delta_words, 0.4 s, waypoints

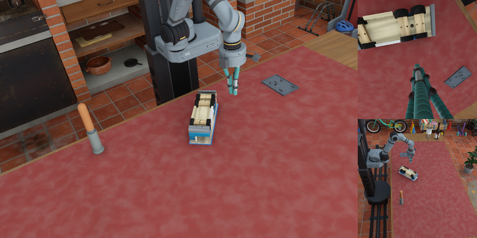R 125 777 1102, 1 100 0, -37 0 93, 5. Base. Camera 906, -8 63 77, 99 13 0

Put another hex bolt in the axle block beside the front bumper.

R left 55 up 1 near 37 cw 35 close 5 B500500500
